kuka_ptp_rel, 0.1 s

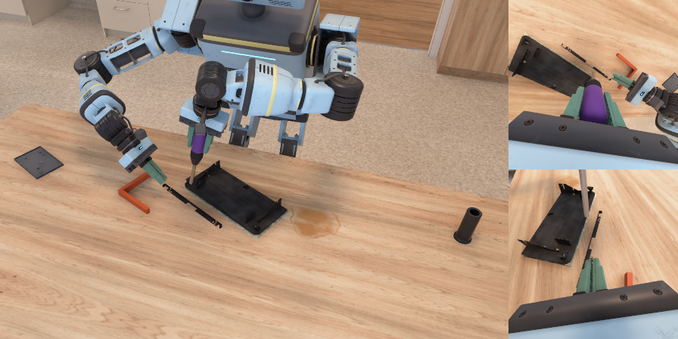R joints 80 58 -66 108 -78 49 -58, 490 -163 75, 12 74 -66, 99 -5 13, 2. L joints 124 14 -82 86 -78 86 -107, 505 -25 243, -5 -24 -97, 1 -97 24, 34. Torso joints 385. Base. Camera 1341 382 942, -73 -22 -65, -30 95 1

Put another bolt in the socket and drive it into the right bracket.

R: PTP_REL {A1 0.44, A2 -2.04, A3 -1.63, A4 0.05, A5 -1.06, A6 -2.83, A7 4.26}
R: GRIP(0.0)
L: PTP_REL {A1 -0.17, A2 0.01, A3 -0.08, A4 0.00, A5 -0.06, A6 -0.10, A7 -0.04}
L: GRIP(25.3)
SET_torso({t1 1.1})
